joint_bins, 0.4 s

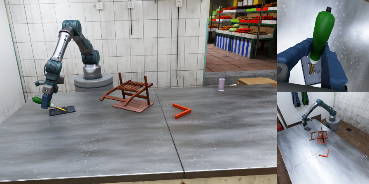R joints 9 46 82 -25 55 -83, 650 -189 44, -6 -34 -94, -100 4 5, 25. Torso joints 55. Base. Camera 1924 324 534, -95 3 -32, 5 100 -3

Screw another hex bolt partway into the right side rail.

127 128 127 128 129 129 0 128 128 128 128
